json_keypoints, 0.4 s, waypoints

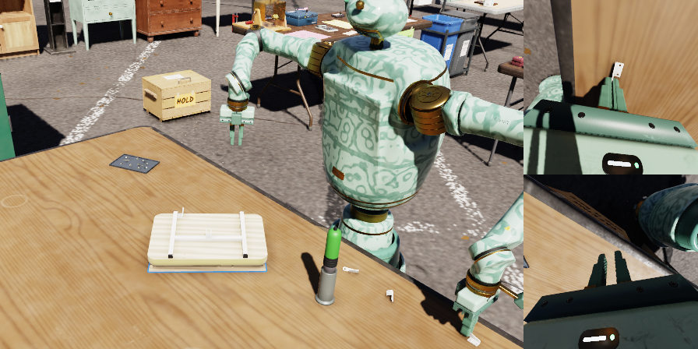R 346 -326 131, 0 -1 -100, -86 50 0, 16. L 190 579 18, 0 0 -100, 98 20 0, 0. Base. Camera 1060 1107 849, -44 -77 -47, -88 47 6
{"right": {"points": [346.0, -325.0, 250.8, 361.0, -334.7, 130.9, 330.3, -316.9, 130.8]}, "left": {"points": [190.2, 579.0, 137.8, 200.3, 581.4, 17.8, 180.2, 577.3, 17.8]}, "base": [0.0, 0.0, 0.000]}

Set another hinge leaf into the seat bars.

{"left": {"points": [190.3, 579.1, 148.0, 200.2, 581.5, 28.0, 180.6, 577.5, 28.0]}}
